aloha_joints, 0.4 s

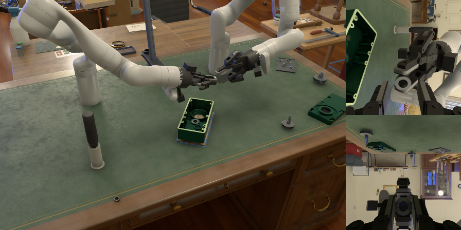R joints -21 58 -55 119 -87 27 164, 425 62 210, 0 95 -30, -100 0 0, 21. L joints -17 40 -5 121 -71 74 70, 424 119 220, 0 -95 -30, -1 -30 95, 36. Camera 1319 -482 829, -73 32 -60, 40 91 0
[-0.297, 0.696, -0.095, 2.110, -1.239, 1.298, 1.222, 0.42, -0.359, 1.004, -0.951, 2.075, -1.526, 0.474, 2.864, 0.25]

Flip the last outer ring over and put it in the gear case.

[-0.278, 0.702, -0.106, 2.120, -1.270, 1.276, 1.233, 0.42, -0.359, 1.005, -0.952, 2.075, -1.526, 0.474, 2.864, 0.00]
